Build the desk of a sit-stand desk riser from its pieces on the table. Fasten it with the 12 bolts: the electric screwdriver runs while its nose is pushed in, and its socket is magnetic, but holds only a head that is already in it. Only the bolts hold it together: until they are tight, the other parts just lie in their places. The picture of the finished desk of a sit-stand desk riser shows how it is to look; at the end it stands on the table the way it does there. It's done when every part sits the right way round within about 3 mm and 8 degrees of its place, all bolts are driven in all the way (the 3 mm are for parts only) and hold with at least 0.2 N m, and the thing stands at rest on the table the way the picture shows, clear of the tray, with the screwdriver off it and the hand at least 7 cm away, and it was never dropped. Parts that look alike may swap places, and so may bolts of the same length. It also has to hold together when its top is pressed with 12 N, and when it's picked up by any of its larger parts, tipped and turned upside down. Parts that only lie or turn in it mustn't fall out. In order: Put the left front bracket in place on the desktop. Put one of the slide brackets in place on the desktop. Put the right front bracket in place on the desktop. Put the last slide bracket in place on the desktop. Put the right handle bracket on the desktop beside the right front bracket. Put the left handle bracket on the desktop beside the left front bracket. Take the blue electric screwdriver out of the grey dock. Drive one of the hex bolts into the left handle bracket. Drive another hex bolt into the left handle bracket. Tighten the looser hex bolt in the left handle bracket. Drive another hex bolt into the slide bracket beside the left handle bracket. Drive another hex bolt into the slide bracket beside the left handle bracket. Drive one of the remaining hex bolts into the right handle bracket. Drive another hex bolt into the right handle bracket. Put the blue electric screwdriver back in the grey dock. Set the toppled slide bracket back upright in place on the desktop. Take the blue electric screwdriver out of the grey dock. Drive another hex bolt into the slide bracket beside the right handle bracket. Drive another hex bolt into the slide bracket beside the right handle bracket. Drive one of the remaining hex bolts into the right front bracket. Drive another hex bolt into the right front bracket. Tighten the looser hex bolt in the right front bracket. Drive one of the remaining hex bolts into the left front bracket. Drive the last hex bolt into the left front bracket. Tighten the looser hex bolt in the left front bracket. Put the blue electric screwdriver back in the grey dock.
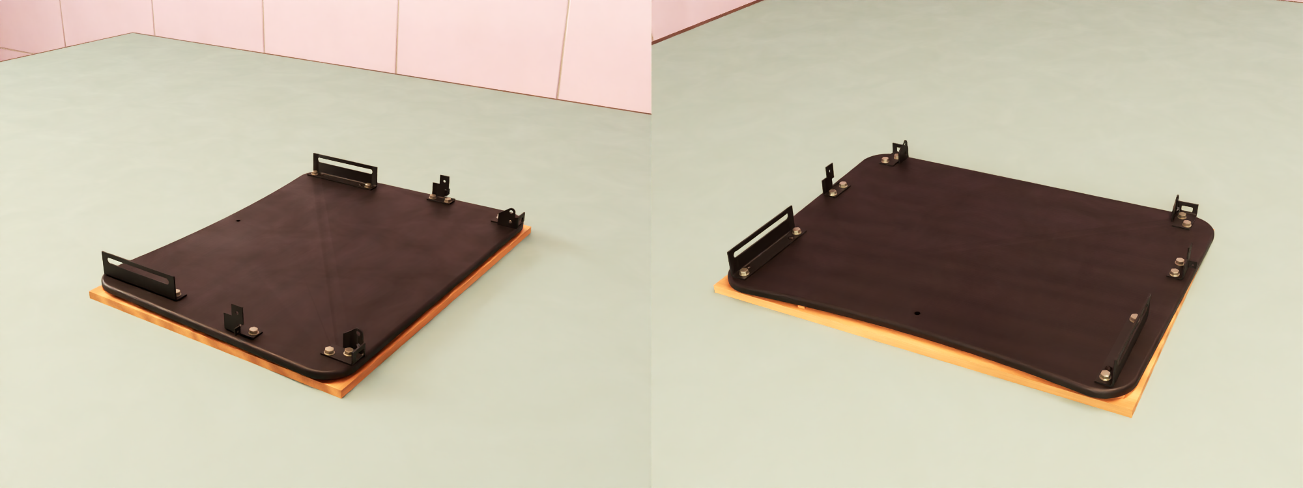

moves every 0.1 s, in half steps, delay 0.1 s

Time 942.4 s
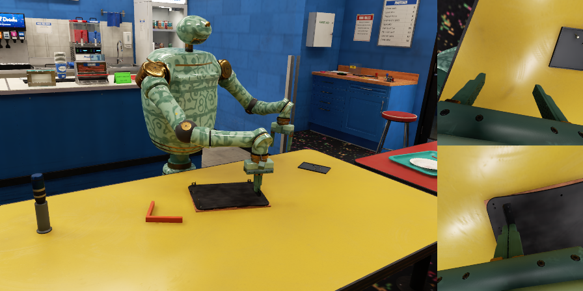C518 R546654582500600500402500480000e473594589 L585642698496600495580500440087e552600762

hold
R498498501
hold
hold
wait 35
R502500501
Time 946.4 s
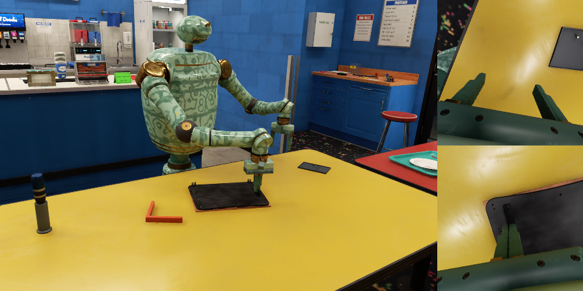C518 R546654582500600500402500481000e473594589 L585642698496600495580500440087e552600762

R507502502
R515508502
R524516504498500499500
R528520505
R528520503
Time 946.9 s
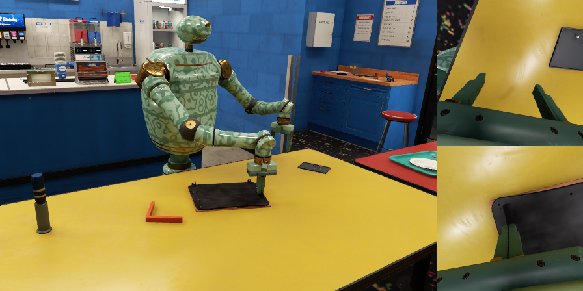C518 R550657583500600499402500481000e477593592 L585642698496600495580500440087e552600762

R521516501
R511514501
R502512501
R500508500
R500506500
